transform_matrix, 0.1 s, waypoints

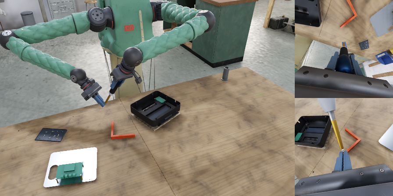R 608 -380 140, 53 45 -72, 65 -76 1, 2. L 687 -312 292, -41 -34 -85, 38 -91 19, 34. Camera 1693 -548 913, -76 31 -57, 39 92 -2
right matrix: 0.543 0.647 0.535 0.608 0.468 -0.762 0.447 -0.380 0.697 0.007 -0.717 0.140; gripper: 0.002
left matrix: 0.831 0.381 -0.405 0.687 0.247 -0.906 -0.343 -0.312 -0.498 0.185 -0.847 0.292; gripper: 0.034

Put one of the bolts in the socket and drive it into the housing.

right matrix: 0.546 0.639 0.542 0.607 0.456 -0.769 0.448 -0.381 0.703 0.002 -0.711 0.143; gripper: 0.000
left matrix: 0.838 0.371 -0.400 0.687 0.241 -0.909 -0.339 -0.312 -0.489 0.188 -0.852 0.293; gripper: 0.000
